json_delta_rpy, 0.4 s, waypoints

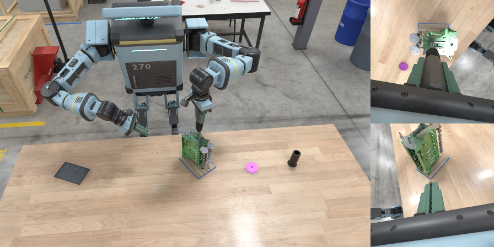R 454 -36 225, 13 78 -61, 99 -17 0, 2. L 495 209 342, 0 0 -100, -94 -34 0, 31. Base. Camera 1338 77 1191, -69 6 -72, 9 100 0

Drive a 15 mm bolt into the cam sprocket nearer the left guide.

{"right": {"position": {"x": 1.2, "y": 13.9, "z": 2.0}, "rotation": {"roll": -0.5, "pitch": 0.1, "yaw": -0.2}, "grip": 0.00}, "left": {"position": {"x": 0.0, "y": 0.0, "z": 2.0}, "rotation": {"roll": -0.4, "pitch": 0.1, "yaw": 0.0}, "grip": 0.00}}
